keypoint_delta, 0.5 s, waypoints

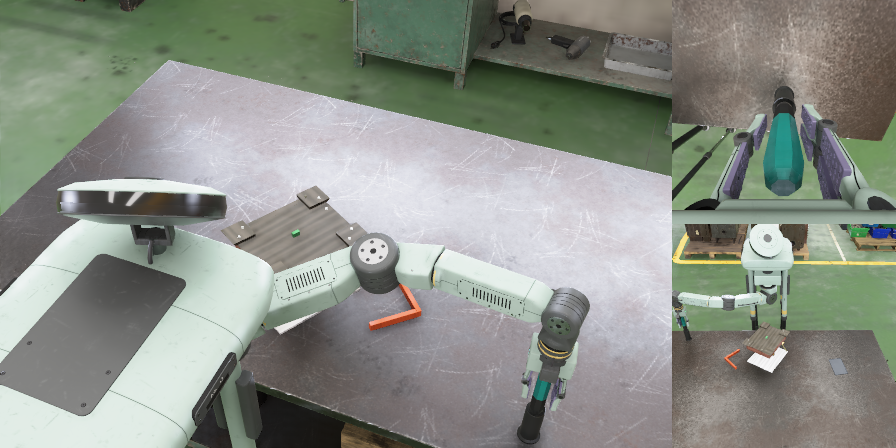R 388 1294 873, -1 100 0, 95 1 -30, 44. Base. Camera 1448, -1 69 73, 100 1 0

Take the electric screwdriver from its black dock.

R500514500500499500500499500 B500500500
